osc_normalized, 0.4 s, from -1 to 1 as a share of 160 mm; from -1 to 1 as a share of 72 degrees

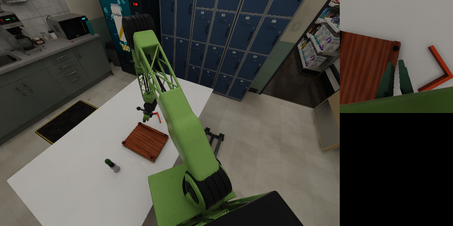R 691 175 93, 14 34 -93, 93 -36 2, 13. Base. Head -19 50. Camera 12 169 964, 61 -21 -77, -33 -94 0

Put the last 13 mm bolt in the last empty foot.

[0.000, 0.000, 0.000, 0.000, 0.000, 0.000, 0.75, 0.348, -0.395, -0.034, 0.000, 0.000]
